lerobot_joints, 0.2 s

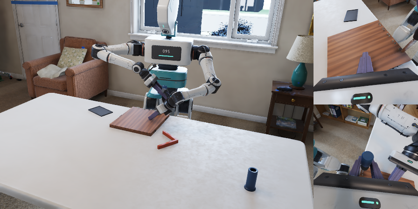R joints 94 41 -107 125 -89 29 -10, 345 53 141, 1 75 -66, 100 -1 0, 32. L joints 60 20 -67 67 -75 77 -80, 473 -22 37, -29 -66 -69, -91 41 -1, 0. Torso joints 310. Base. Camera 2027 330 767, -91 -19 -37, -21 98 3
{"right_j1.pos": 93.6, "right_j2.pos": 40.5, "right_j3.pos": -106.8, "right_j4.pos": 125.1, "right_j5.pos": -88.9, "right_j6.pos": 28.5, "right_j7.pos": -9.6, "right_grip.pos": 25, "left_j1.pos": 60.0, "left_j2.pos": 20.5, "left_j3.pos": -67.3, "left_j4.pos": 66.6, "left_j5.pos": -74.5, "left_j6.pos": 76.8, "left_j7.pos": -79.7, "left_grip.pos": 0, "t1.pos": 310.4, "forward.pos": 0.0, "left.pos": 0.0, "turn_left.pos": 0.0}

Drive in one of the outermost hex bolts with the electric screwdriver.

{"right_j1.pos": 93.3, "right_j2.pos": 40.3, "right_j3.pos": -107.6, "right_j4.pos": 124.7, "right_j5.pos": -89.5, "right_j6.pos": 28.1, "right_j7.pos": -9.7, "right_grip.pos": 13, "left_j1.pos": 60.0, "left_j2.pos": 20.4, "left_j3.pos": -67.5, "left_j4.pos": 66.5, "left_j5.pos": -74.7, "left_j6.pos": 76.9, "left_j7.pos": -79.5, "left_grip.pos": 0, "t1.pos": 309.0, "forward.pos": 0.0, "left.pos": 0.0, "turn_left.pos": 0.0}
